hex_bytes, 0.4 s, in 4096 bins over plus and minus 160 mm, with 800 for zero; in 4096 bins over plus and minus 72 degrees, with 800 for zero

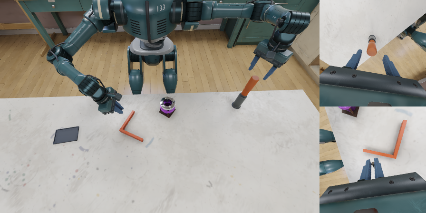R -200 630 406, 34 93 9, -2 11 -99, 11. L 420 469 492, 0 100 0, -59 0 81, 61. Base. Camera 724, -1 83 56, 100 1 0

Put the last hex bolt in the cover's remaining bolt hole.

C246D6906846932714FFF800800800800800800717800800800
